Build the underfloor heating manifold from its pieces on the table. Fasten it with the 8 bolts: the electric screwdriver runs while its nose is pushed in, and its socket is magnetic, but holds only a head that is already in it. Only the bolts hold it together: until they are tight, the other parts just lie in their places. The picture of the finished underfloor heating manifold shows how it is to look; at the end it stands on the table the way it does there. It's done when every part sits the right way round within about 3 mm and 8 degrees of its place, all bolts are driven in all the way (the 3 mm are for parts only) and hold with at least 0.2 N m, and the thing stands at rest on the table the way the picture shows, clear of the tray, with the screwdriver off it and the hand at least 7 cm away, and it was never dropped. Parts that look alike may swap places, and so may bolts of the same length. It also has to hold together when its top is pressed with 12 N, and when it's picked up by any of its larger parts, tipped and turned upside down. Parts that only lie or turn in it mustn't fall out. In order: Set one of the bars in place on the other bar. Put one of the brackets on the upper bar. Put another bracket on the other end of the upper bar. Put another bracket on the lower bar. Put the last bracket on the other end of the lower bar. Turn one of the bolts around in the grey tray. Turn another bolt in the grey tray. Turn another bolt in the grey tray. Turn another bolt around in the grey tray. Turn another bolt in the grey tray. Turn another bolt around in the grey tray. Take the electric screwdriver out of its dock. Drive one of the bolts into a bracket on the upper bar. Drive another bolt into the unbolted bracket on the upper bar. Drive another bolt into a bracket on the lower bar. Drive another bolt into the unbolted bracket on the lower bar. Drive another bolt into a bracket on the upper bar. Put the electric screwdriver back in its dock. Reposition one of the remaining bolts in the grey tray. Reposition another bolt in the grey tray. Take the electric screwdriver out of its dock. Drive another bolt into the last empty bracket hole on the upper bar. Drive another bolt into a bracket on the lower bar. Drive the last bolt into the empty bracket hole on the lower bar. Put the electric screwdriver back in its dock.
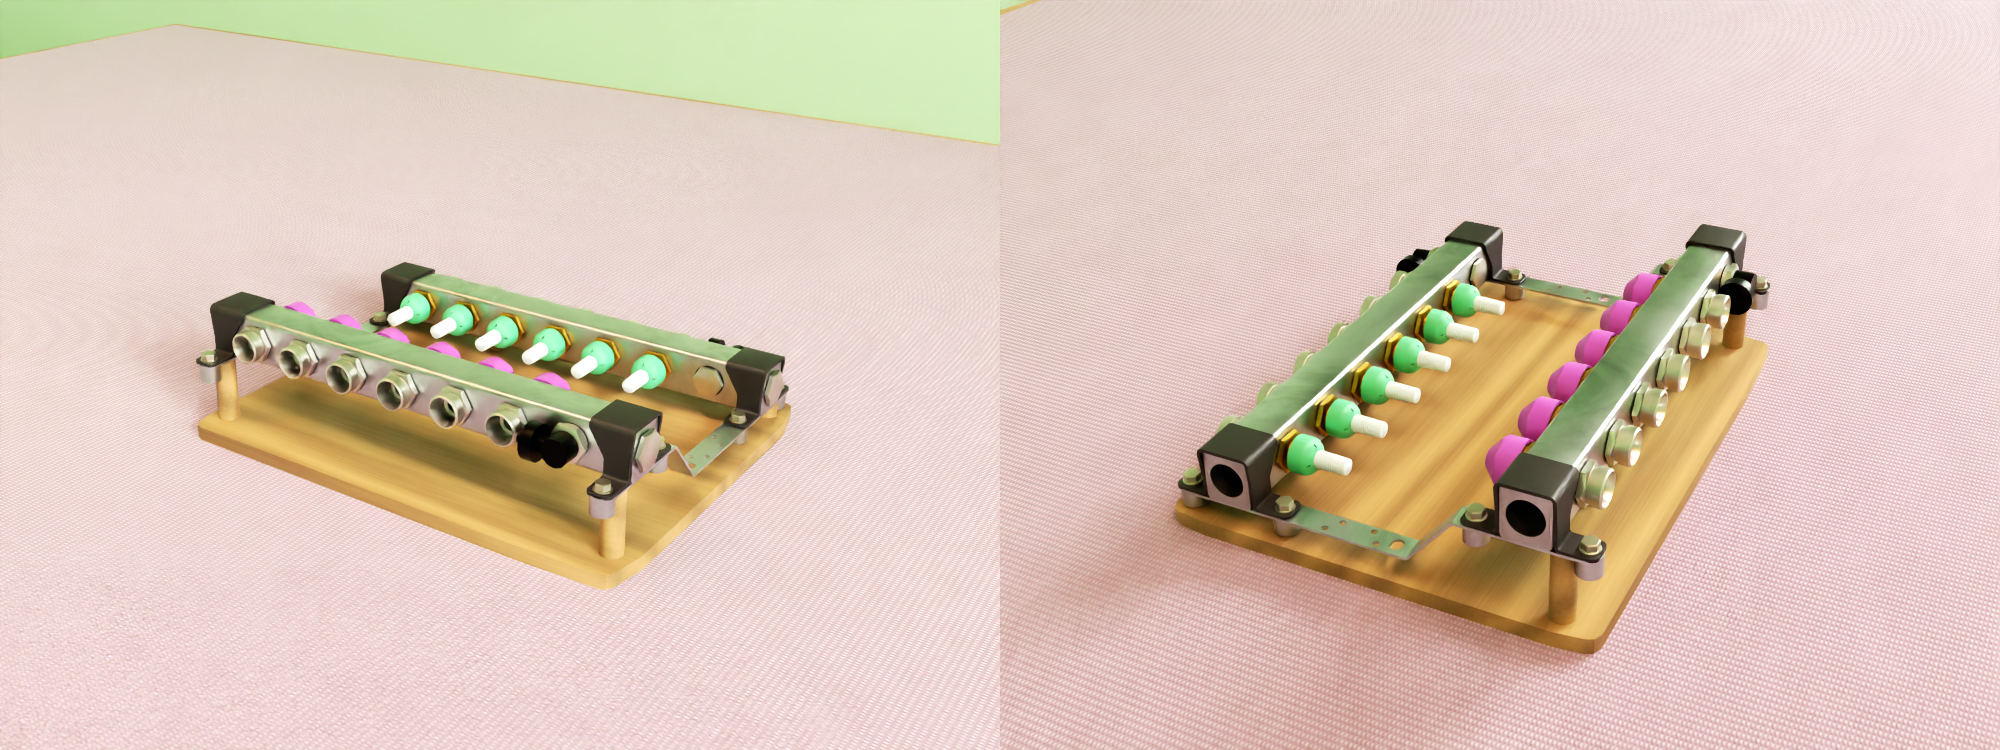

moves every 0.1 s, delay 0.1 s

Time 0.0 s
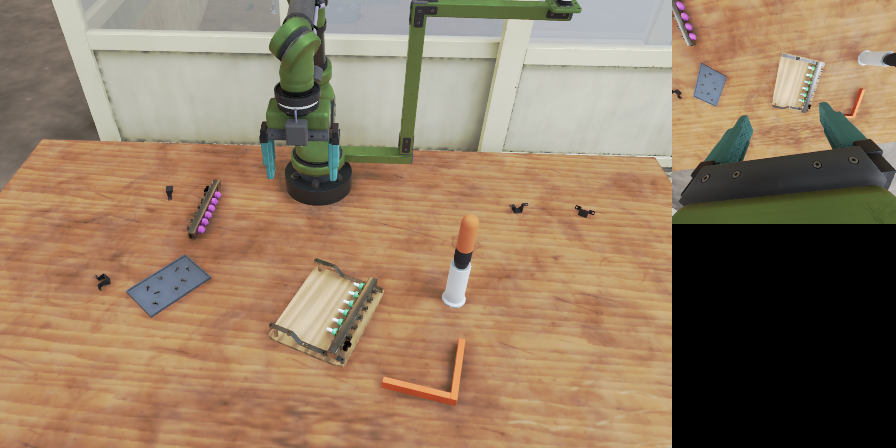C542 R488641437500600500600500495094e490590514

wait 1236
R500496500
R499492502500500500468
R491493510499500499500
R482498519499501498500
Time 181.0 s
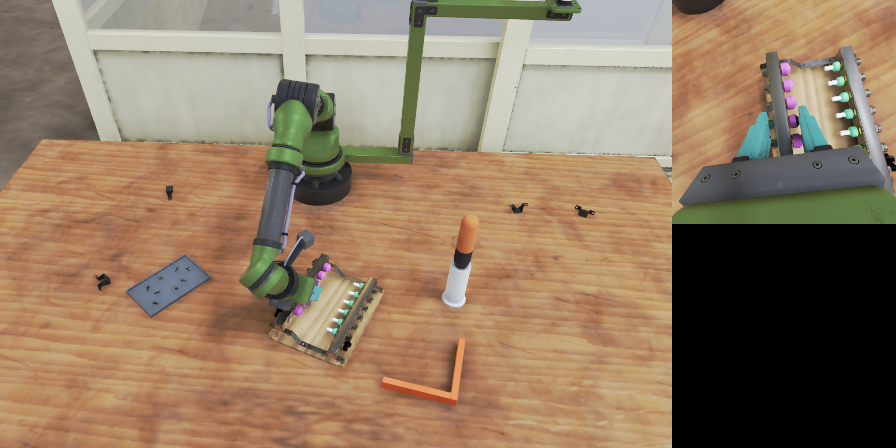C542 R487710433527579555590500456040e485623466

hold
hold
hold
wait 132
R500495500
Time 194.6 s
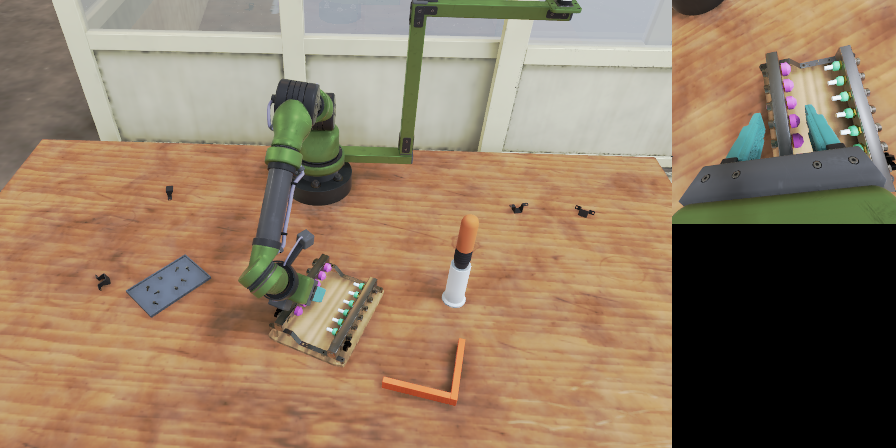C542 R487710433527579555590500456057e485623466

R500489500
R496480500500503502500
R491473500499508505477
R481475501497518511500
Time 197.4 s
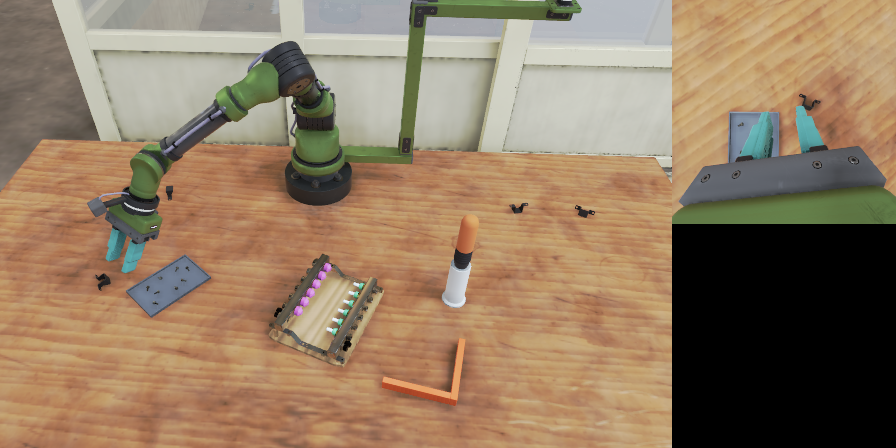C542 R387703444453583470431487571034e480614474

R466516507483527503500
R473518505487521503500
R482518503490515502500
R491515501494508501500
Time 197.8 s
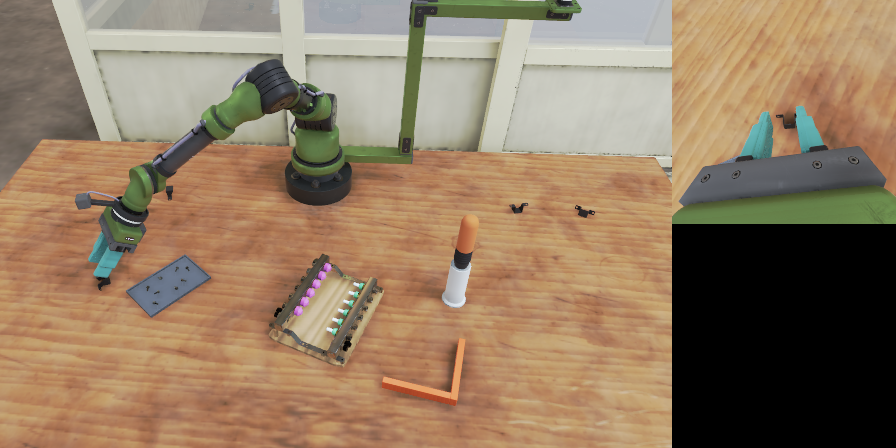C542 R377709446443576471453499588034e473620470

R496511501498503501500
R499506500
hold
hold
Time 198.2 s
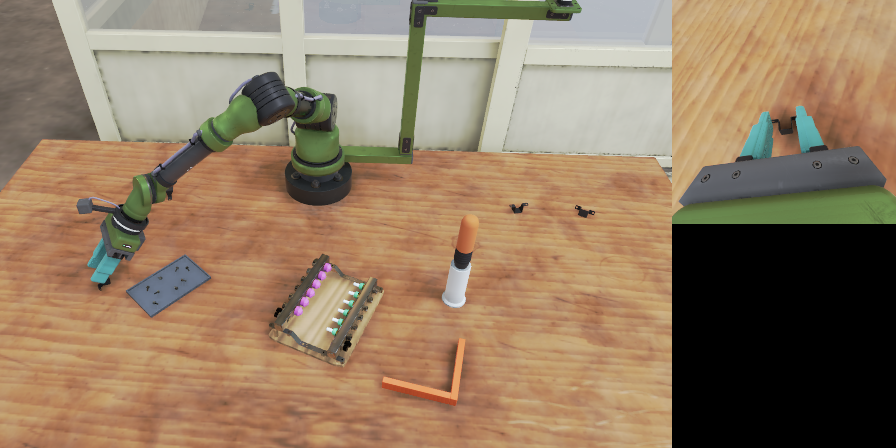C542 R376712446441575471455500590034e472623468

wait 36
R500502500
R500504500
R501506500
R501508499
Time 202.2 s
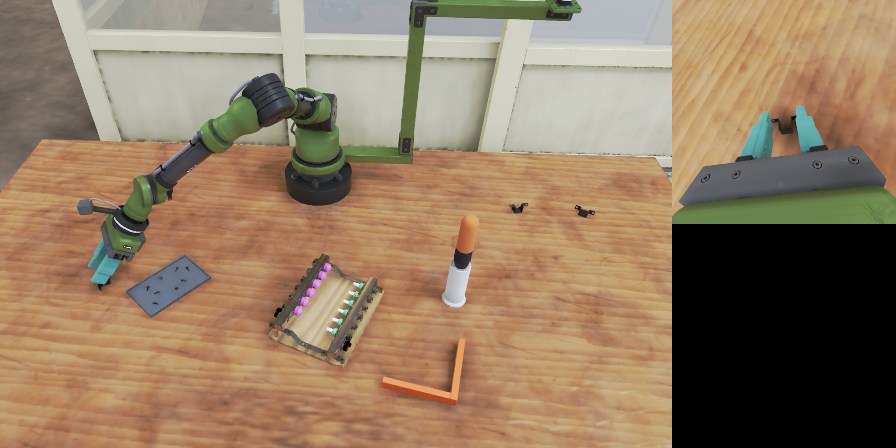C542 R376714446441575471456500590034e472624467

R501508499
R501506499
R500504500
R500503501
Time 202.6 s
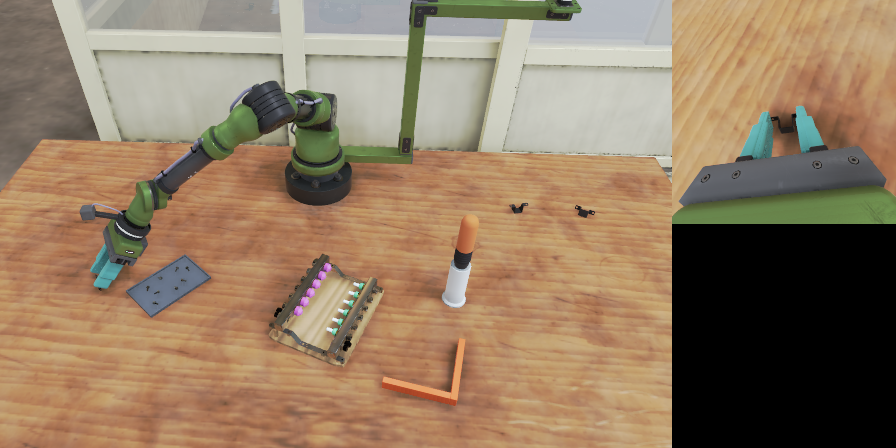C542 R376717446441575471455500590034e472626466

R500502501
hold
hold
R500500500500500500475
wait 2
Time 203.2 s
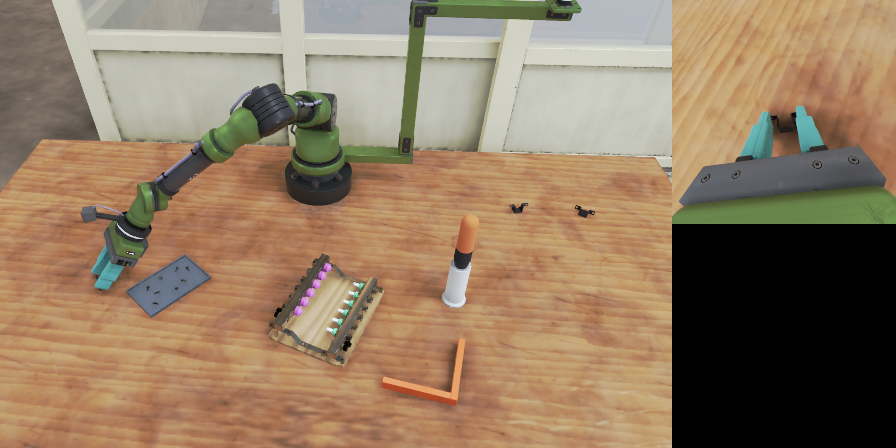C542 R376717446441575471456500590034e472627465

hold
hold
hold
hold
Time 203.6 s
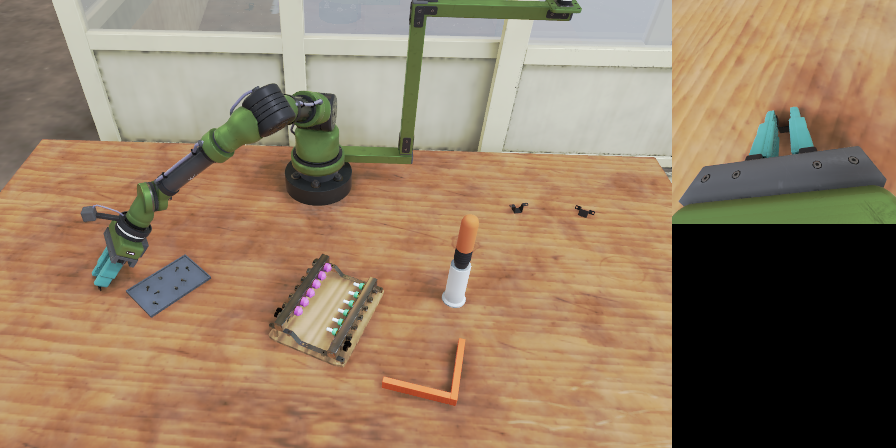C542 R376717446441575471456500590019e472627465

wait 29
R500499500
R499494500
R501488499
R510480495501499497500e503476515
R522474489503496493500e510472518
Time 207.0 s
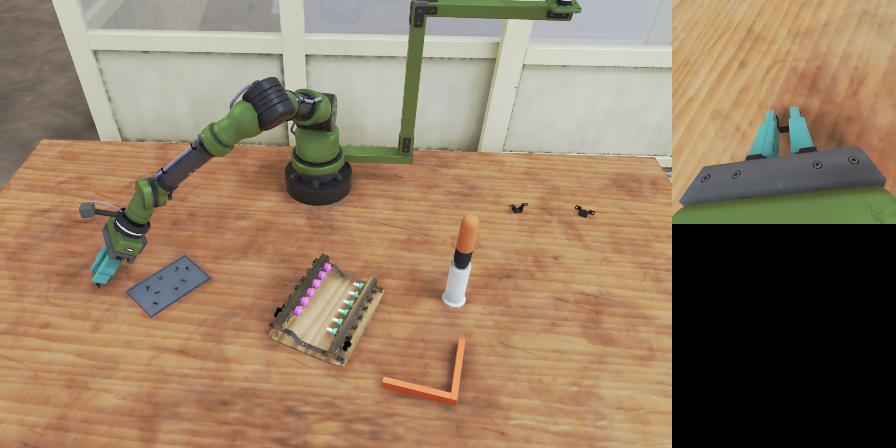C542 R378712445443577471455500589019e473622469

R533473484505493489500e521480510
R542479481507491485500
R549484480509490484500
R552486479510490484500
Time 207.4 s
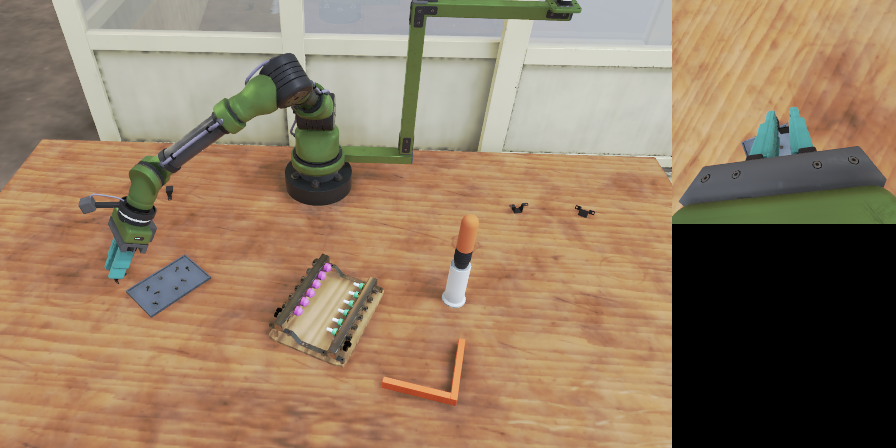C542 R395703437462588472444502583019e483615472

R554488480511490484500
R554491482511490484500
R554493481512489484500
R554494479513489484500
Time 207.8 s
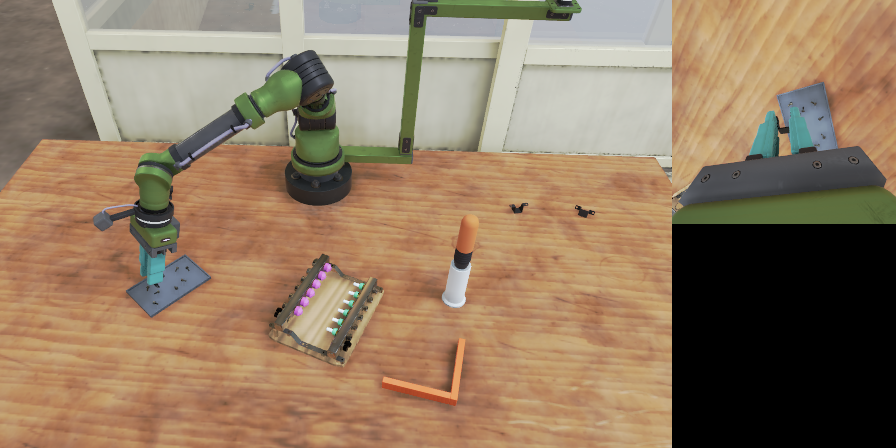C542 R417698429486598484433503574019e490615472

R554495479514489485500
R554495480514489486500
R555496481515489487500
R555497483515490488500
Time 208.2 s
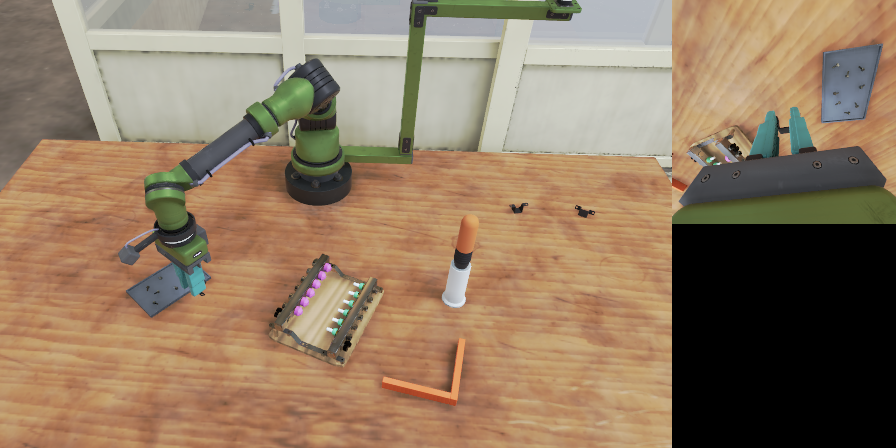C542 R444696420509599508421503561019e492619468

R555499485516490489500
R553501485516489490500
R550504485516490491500
R545506486516491492500
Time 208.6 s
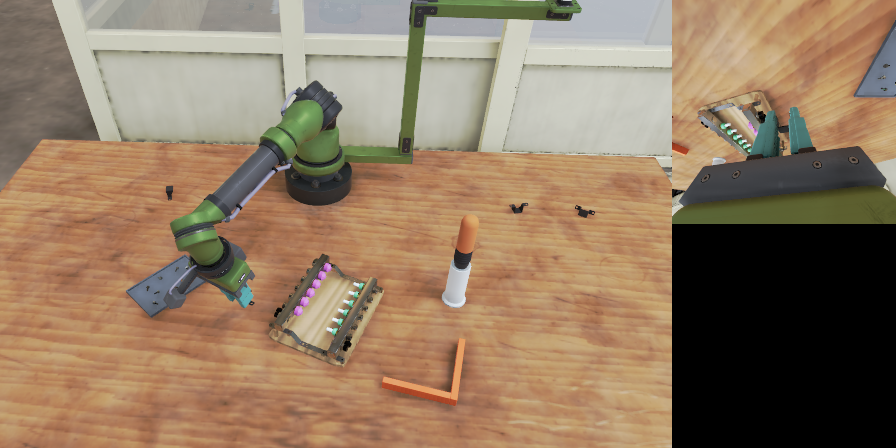C542 R466696413519593533413500549019e492628462

R536511487513493493500
R526515489509495495500
R514514494
R505510498502499499500
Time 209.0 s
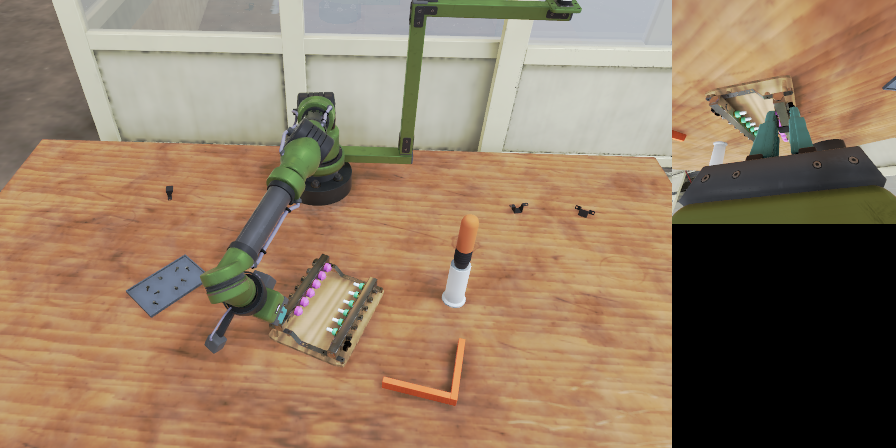C542 R475701410521587545410500543019e489641456

R501505499
R500502500500500500500
hold
hold
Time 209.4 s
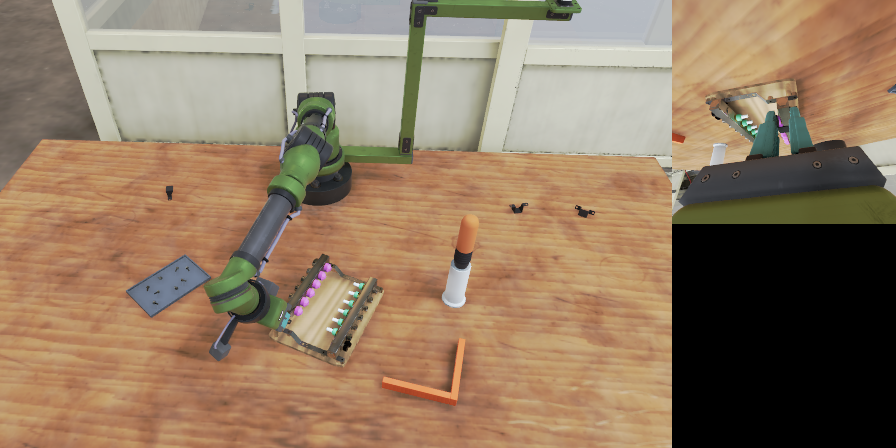C542 R475703410521587545410500543019e489642456

hold
hold
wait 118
R500502499
R500504499
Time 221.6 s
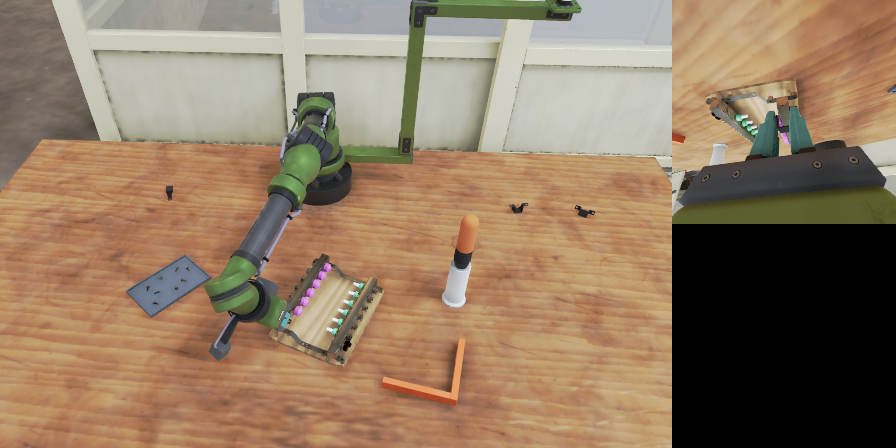C542 R475703409521587545410500543019e489643456

R499505499499500500500
R499505499498500501500
R500506499498500501500
R500506499498500501500
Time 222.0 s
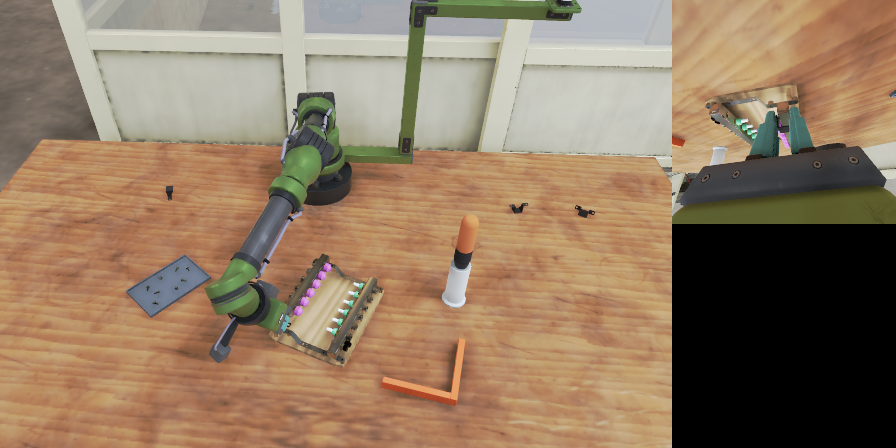C542 R475706409521588543410500543019e490643456

R499506499
R500505499499500500500
R500505499
R500504499
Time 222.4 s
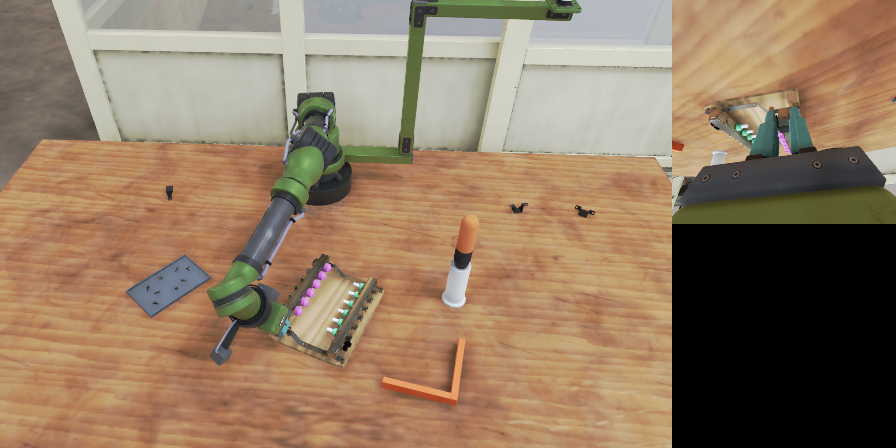C542 R475708409521588542410501543019e491643456

R499504499
R499503500
R500502501
R500502501
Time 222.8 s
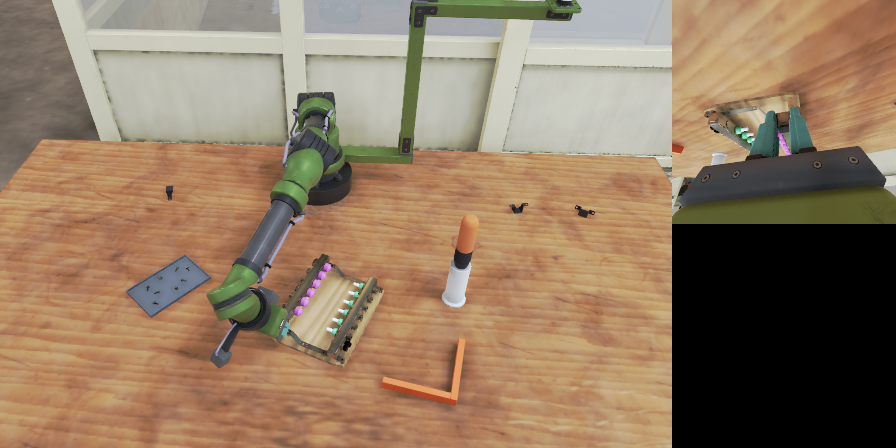C542 R475709409521588542410501543019e491644456

hold
hold
R500501500
R500501500500500500515
R500500500500500500510
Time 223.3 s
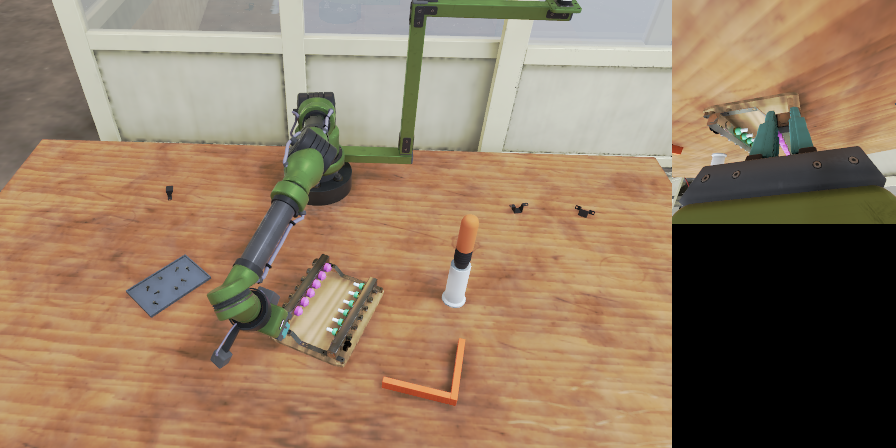C542 R475710409521588542410501543019e491644456

hold
hold
hold
hold
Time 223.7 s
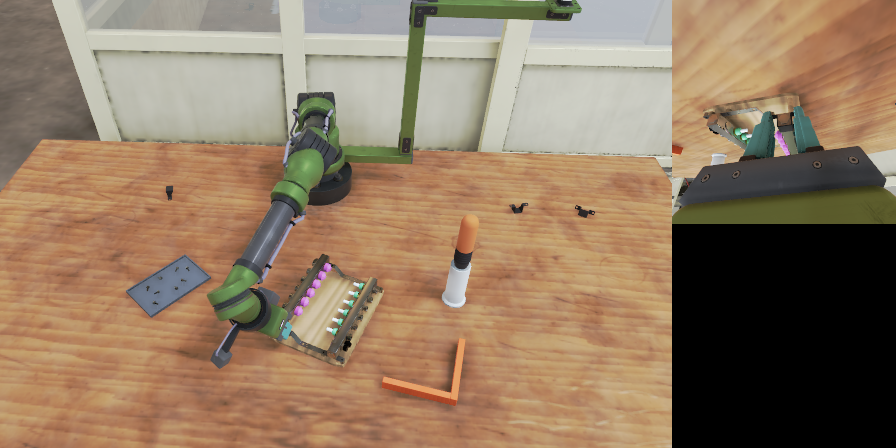C542 R475710409521588542410501543029e491644456

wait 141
R500499500
R500494500
R498486501499499499500
R494477505498497498500
R487472512496493496505
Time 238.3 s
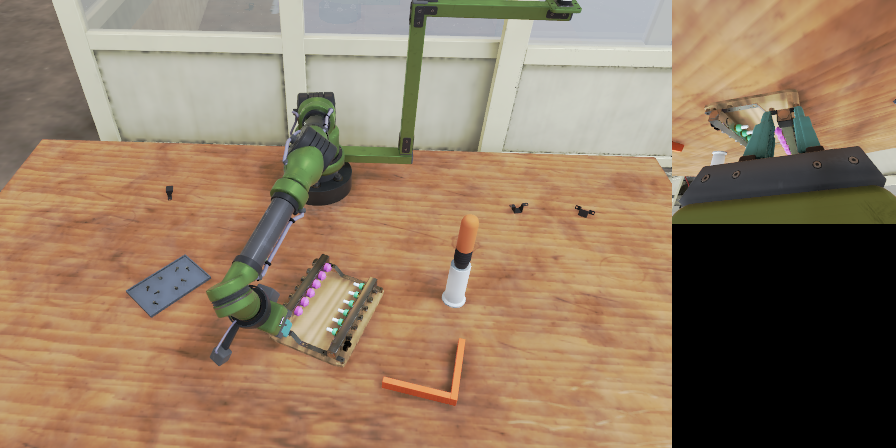C542 R473704410521589541409503541029e490640457

R477476521492487492500
R469482529489483490500
R465487535488481490500
R464490537488481491500
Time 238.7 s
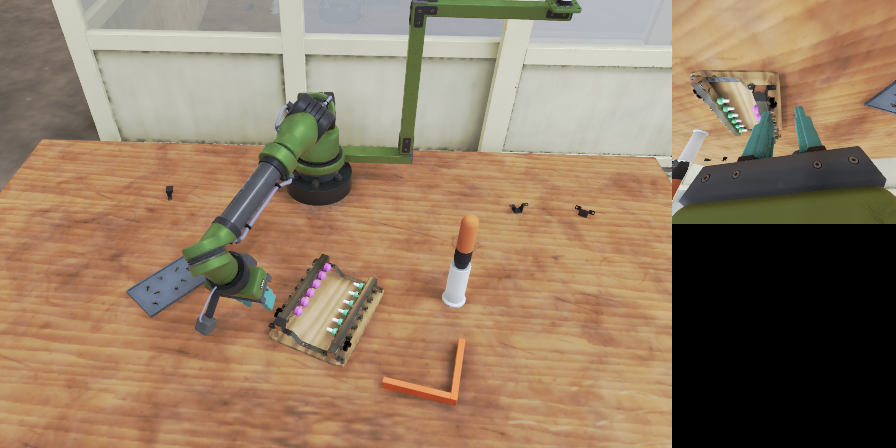C542 R463696419524591534404517522034e488623465

R464493537488480492500
R465496536487480494500
R466500536487479495500
R466502538488479496500
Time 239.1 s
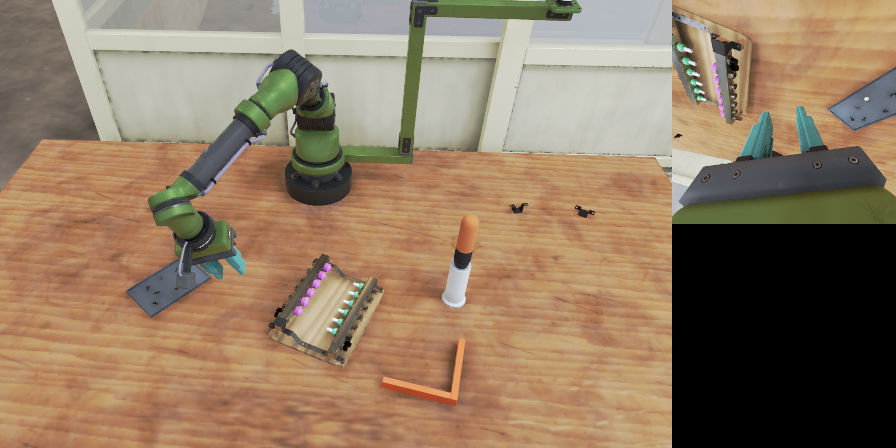C542 R446694437525594522406529484034e482611476

R465501540489479497500
R466500541489479498500
R468500540489478498500
R470501540489478499500
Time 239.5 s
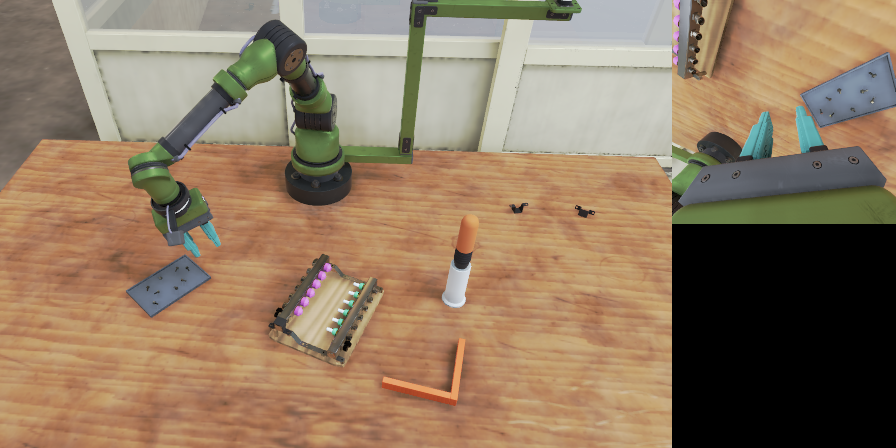C542 R433694452524596514415527455034e475603487

R471503541490478501500
R472503541491478502500
R472503541491477502500
R472503542492477502500
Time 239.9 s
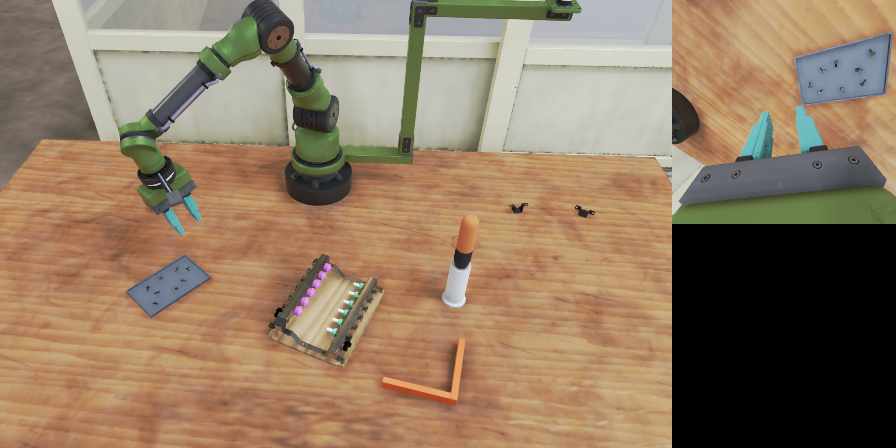C542 R419696472518598506438516423034e470599497

R474507544493477503500
R475510545494477504500
R476510546495476505500
R476510547495476505500
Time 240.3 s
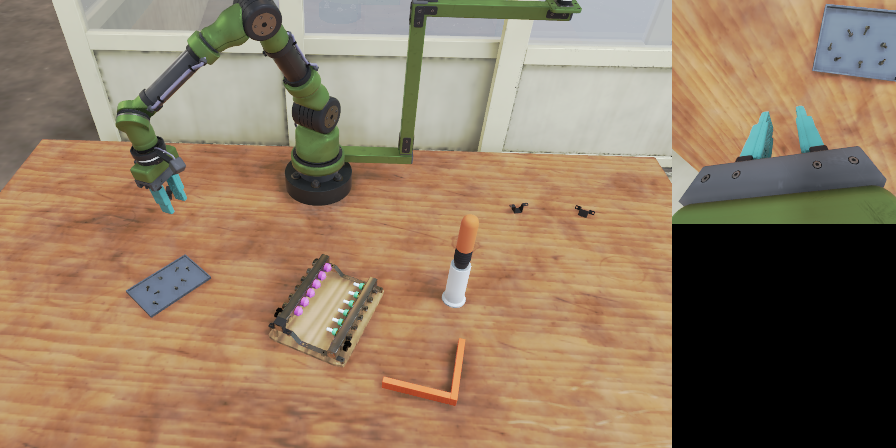C542 R410699489513599502463506407034e464598504

R475511547496476505500
R476513546498476505500
R481516542499478505500
R485519537499480505500e484506507
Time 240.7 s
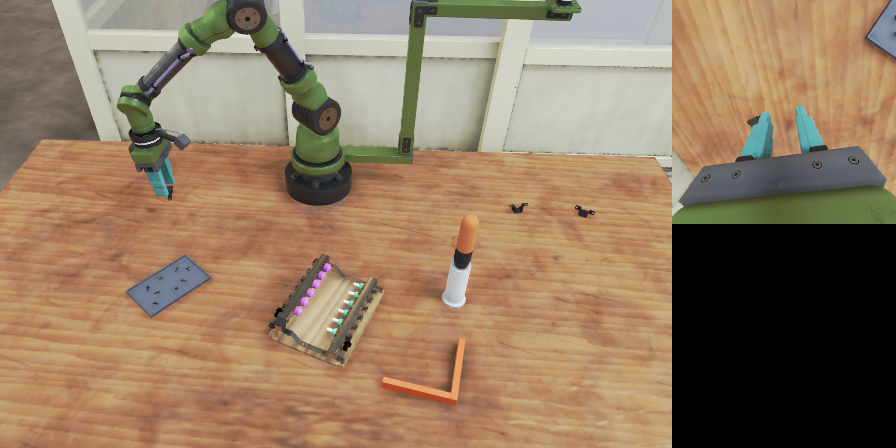C542 R399705511504600499501499400034e457599511

R489521529500485504500
R492519520501490503500e486509496
R496514510501494502500
R498509503
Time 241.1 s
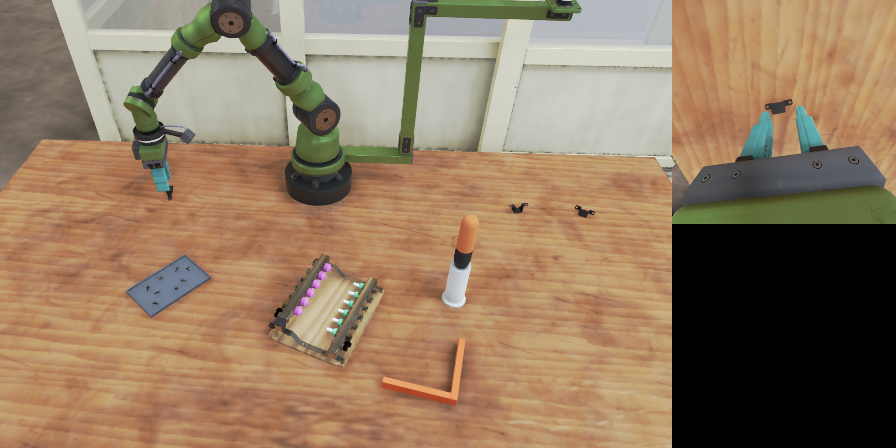C542 R395713520500600500518500402034e451602510

R500505501500500500500e497503496
hold
hold
hold
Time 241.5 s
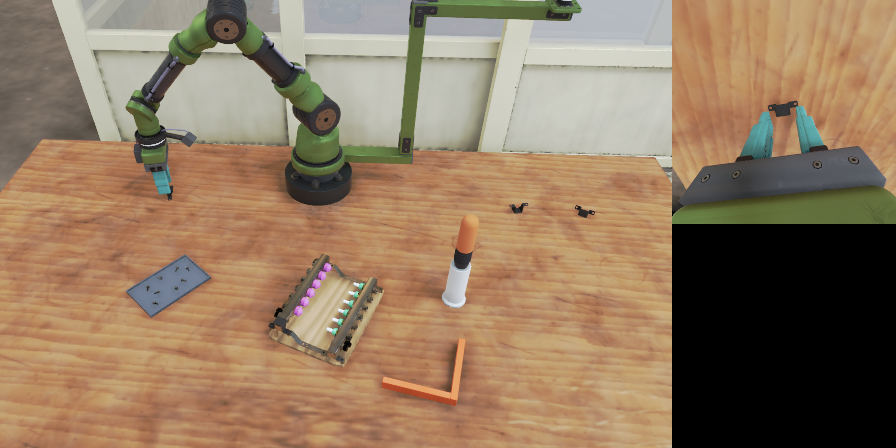C542 R395714520500600500518500402034e451603509

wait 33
R499503500
R499506500e496504495
R500508500
R500508500500501500500e495506493
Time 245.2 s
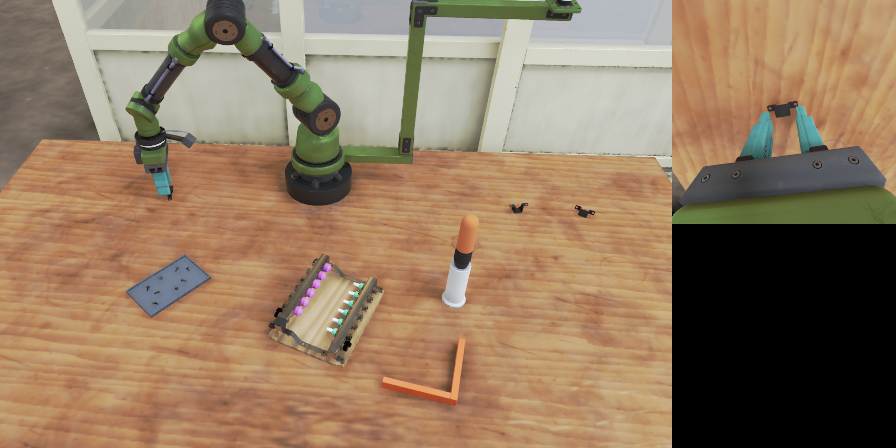C542 R395715520500600500518500402034e449604508

R500507501
R499505500500500500500
R500504500
hold
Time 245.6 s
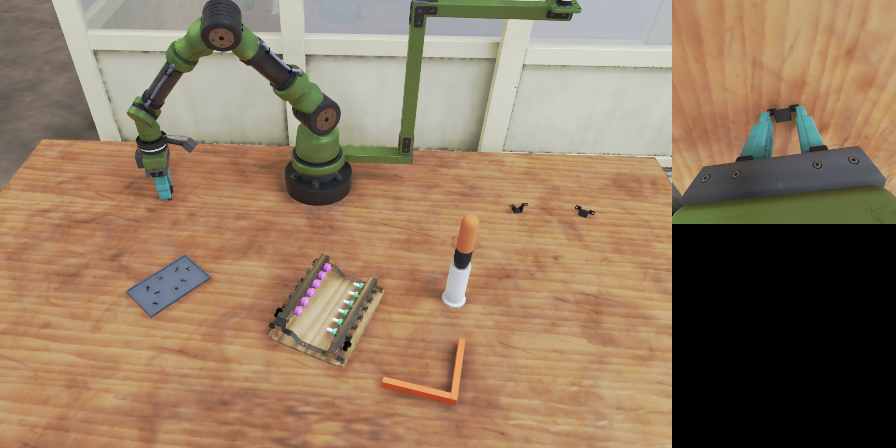C542 R395718520500600500517500401034e448606506

R500501500
R500500500500500500475
R500500500
hold
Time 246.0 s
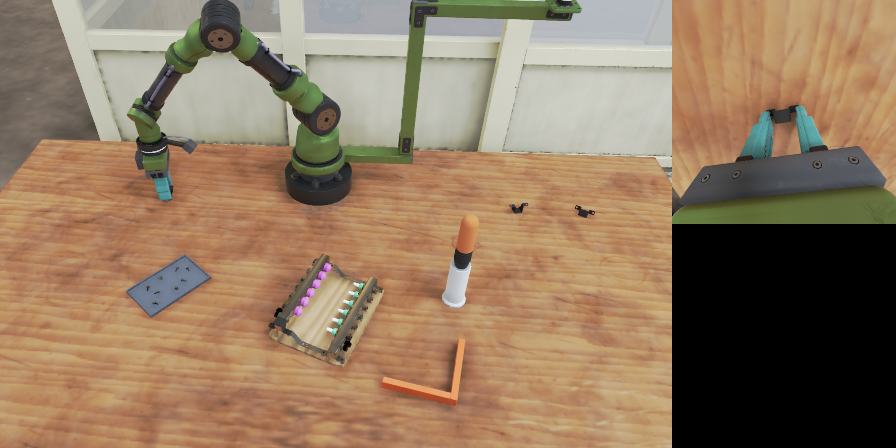C542 R395719520500600500517500401024e448606506

hold
hold
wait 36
R500498499
R500492499
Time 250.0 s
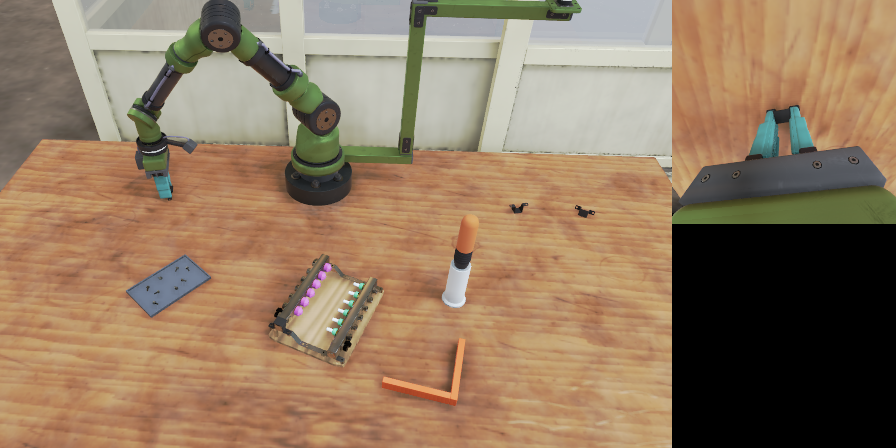C542 R395718520500600500517500401020e448605506

R502485495500495500500
R507479488500487500500
R513477479500477500500
R518478472500469500500
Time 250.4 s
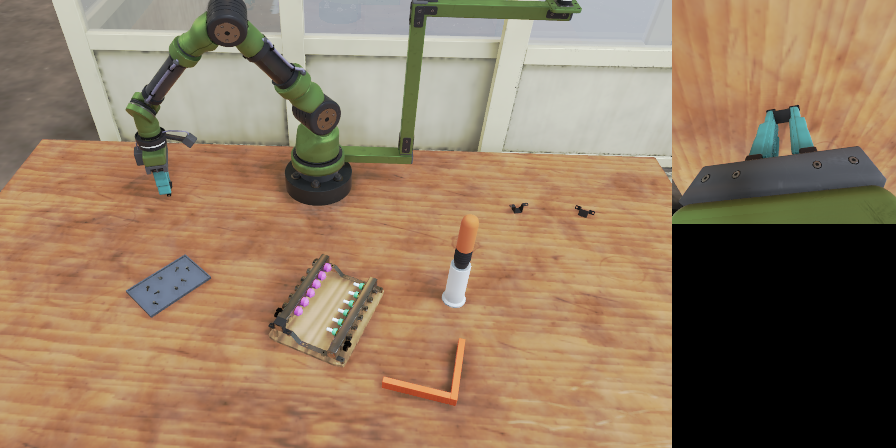C542 R397712516500600500530500405020e455600508

R522480467500464499500
R524482465500463499500
R525486465500462500500
R527489466500462500500
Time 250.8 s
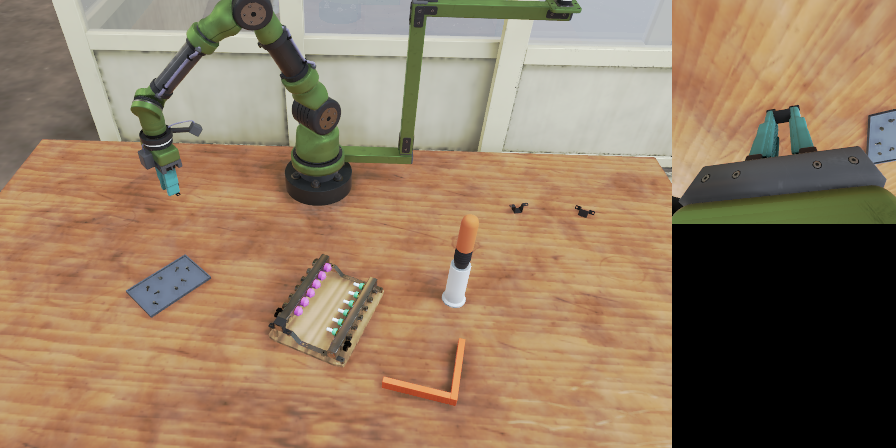C542 R408703500500600500579501438020e466595511

R528491468500462499500
R530492469500462499500
R531493470499461500500
R532494470499461500500
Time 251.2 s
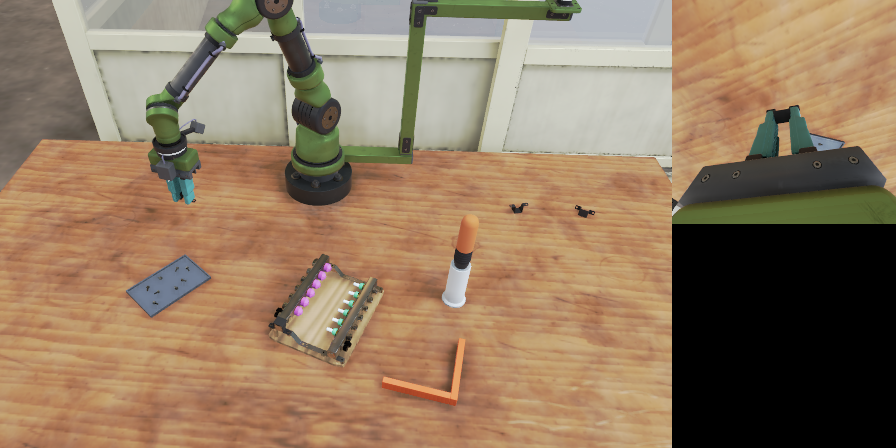C542 R419699488500600500599500484020e474592514

R534494472500462499500
R535494473500462499500
R535494475500461500500
R535495477500461500500
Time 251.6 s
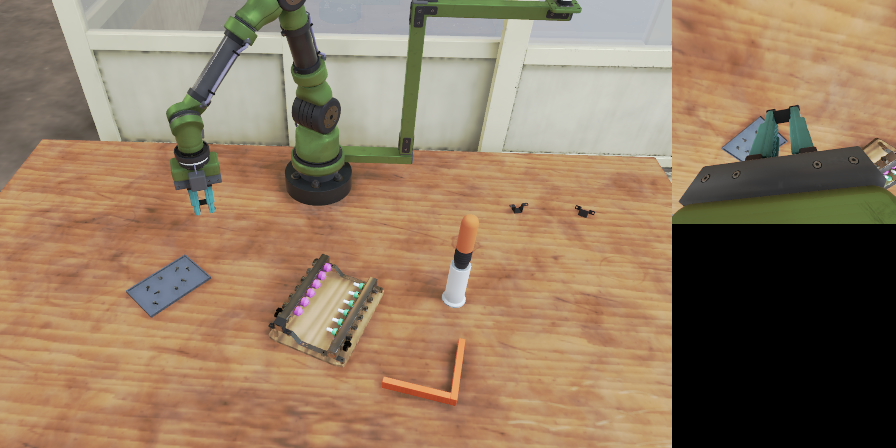C542 R435696475500600500588500548020e480590517

R536495479500462499500
R537496481500461499500
R538497482500461500500
R538497483499461500500
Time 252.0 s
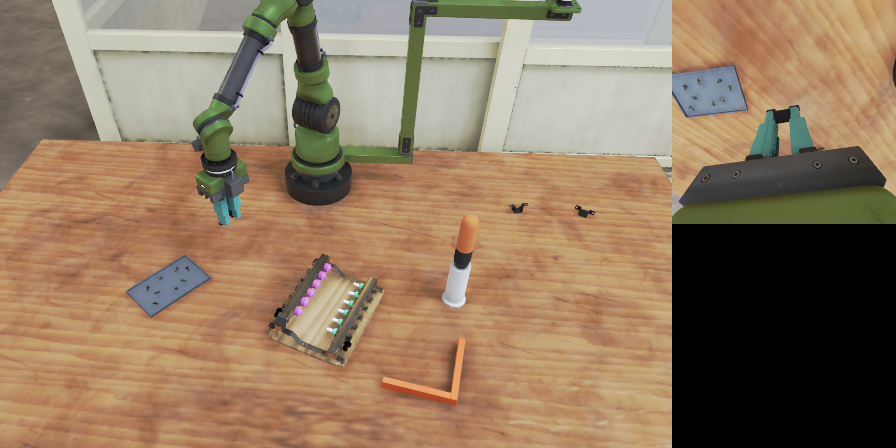C542 R451695467499600500547500588020e484589519

R538497484500461499500
R539499484500461499500
R539500485500460500500
R538502488500460500500
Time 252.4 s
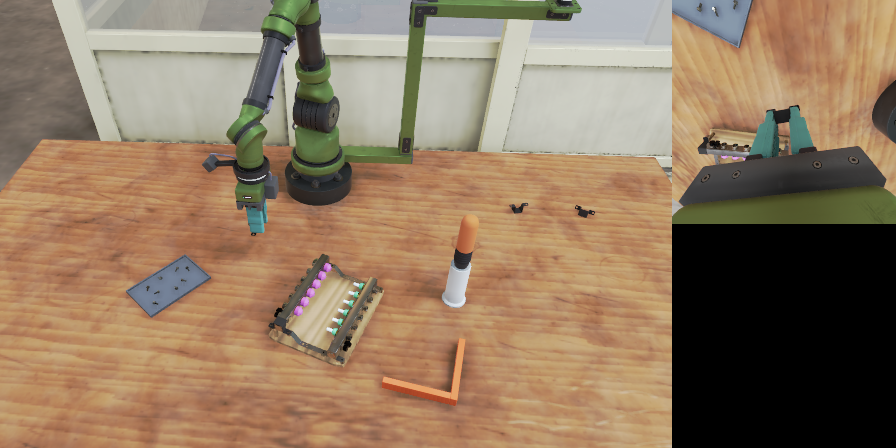C542 R466694461500600500497500600020e487589519

R537503489500460499500
R538504490500460499500
R538505491500461499500
R535507493500463500500
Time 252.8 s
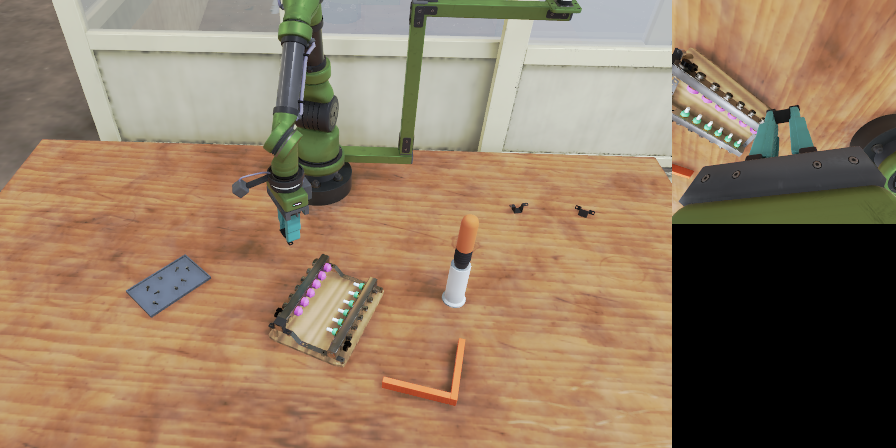C542 R482695456500600500441500581020e488590516

R531510495499467500500
R525514498500474499500
R517515499500482499500
R510512499500491500500
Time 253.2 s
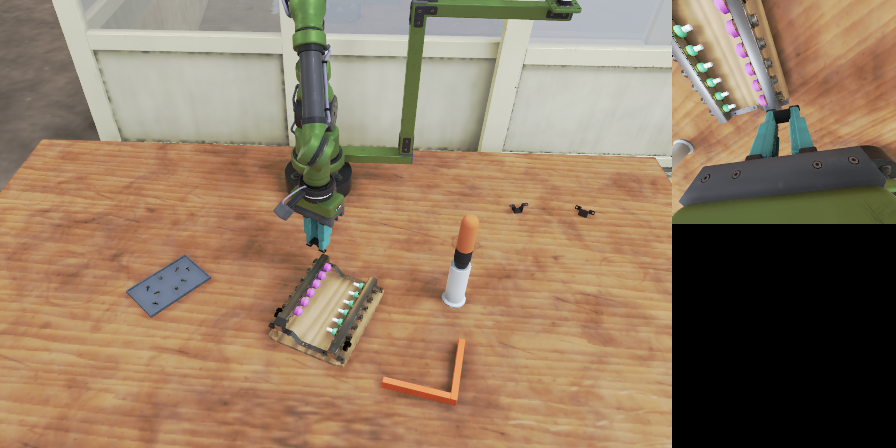C542 R494700454500600500412500547020e488591511

R505508500
hold
hold
hold
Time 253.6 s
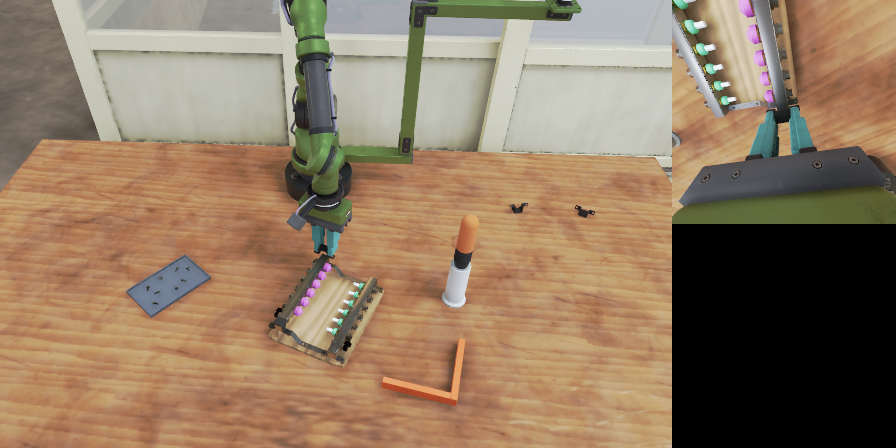C542 R496703454500600500410500543020e488591509

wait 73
R500501500
R499503500
R500505500
R501506500500500499500
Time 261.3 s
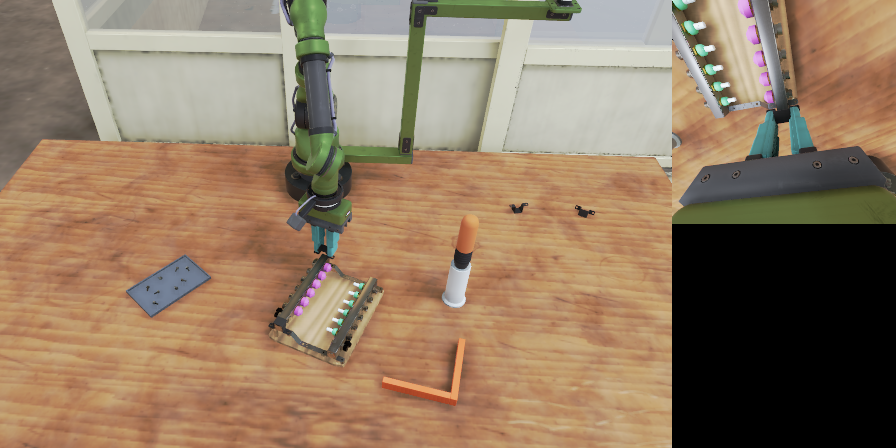C542 R496704454500600500410500543020e488591508

R501506500
R501506501
R501506501
R501506500
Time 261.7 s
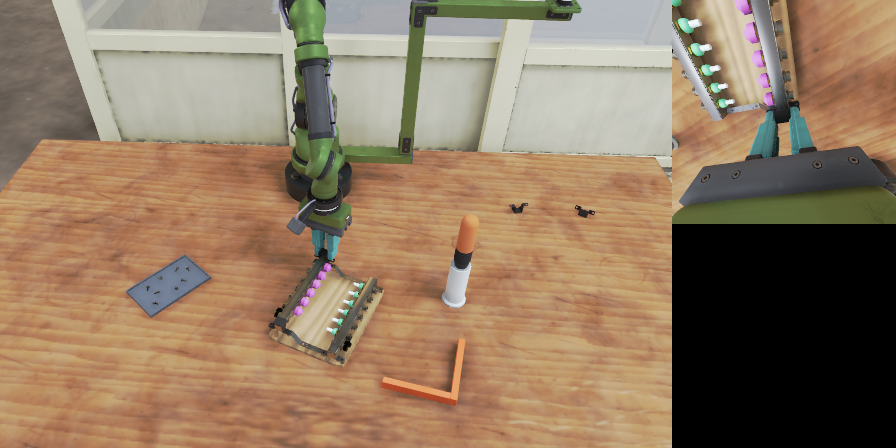C542 R497707455501600500410500543020e488592506

R500506499
R500505500
R500504501
hold
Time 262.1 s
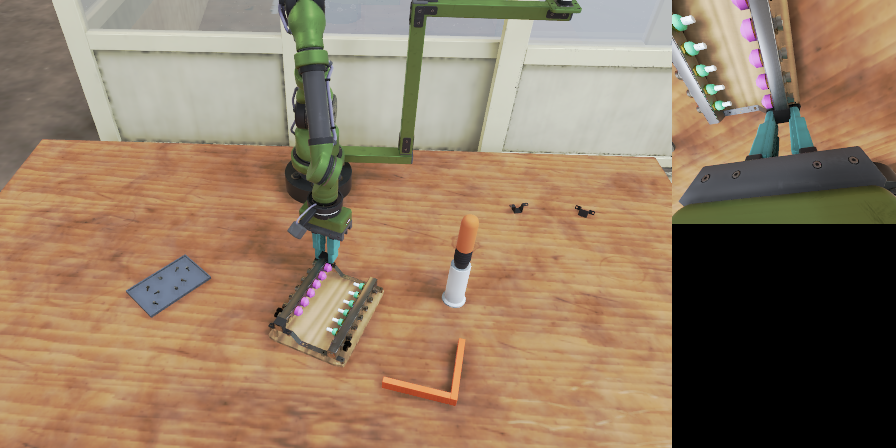C542 R497709455501600500410500543020e488593504

R500501500
R500501500
R499502500
hold
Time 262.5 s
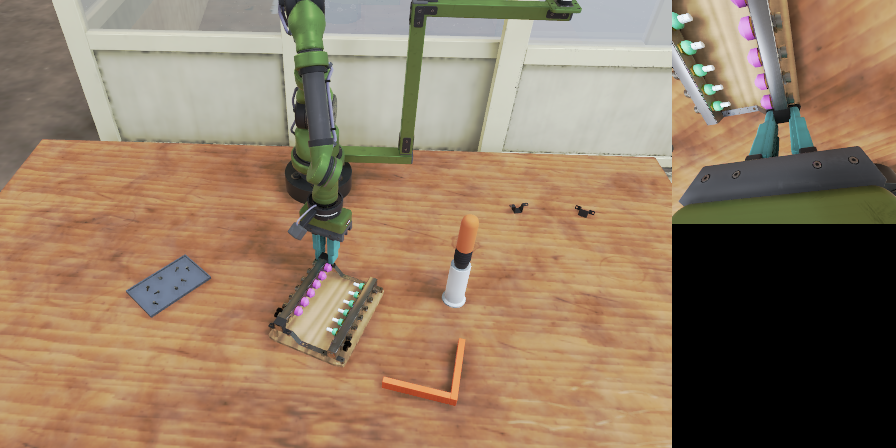C542 R497710455501600500410501543020e488593504

hold
R500500499500500500514
R500500499500500500509
hold
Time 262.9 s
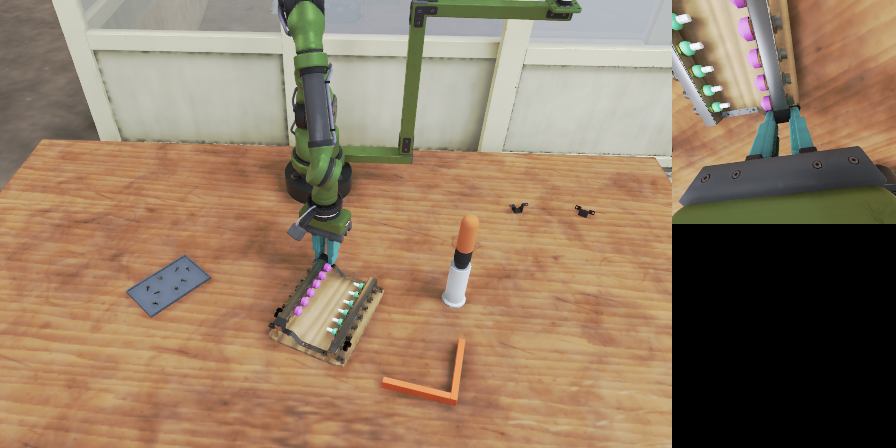C542 R497710454501600500410501543020e487593504

hold
hold
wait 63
R500500500500500500481
hold
